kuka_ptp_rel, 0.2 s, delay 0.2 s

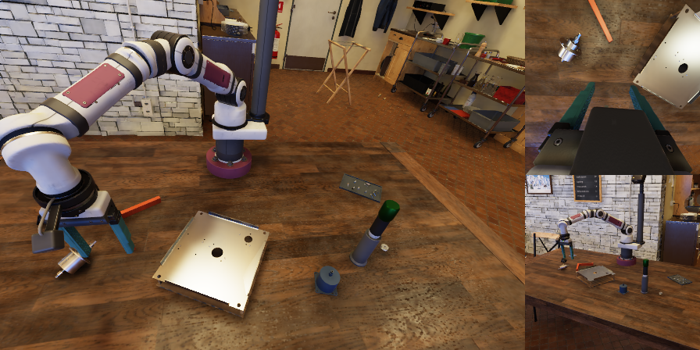R joints 31 54 52 -28 93 123, 447 -263 905, -6 5 -100, 3 100 4, 66. Camera 755 -66 1329, -75 20 -62, 17 98 11

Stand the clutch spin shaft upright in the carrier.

PTP_REL {A1 4.27, A2 4.14, A3 -5.18, A4 -0.64, A5 1.65, A6 7.06}
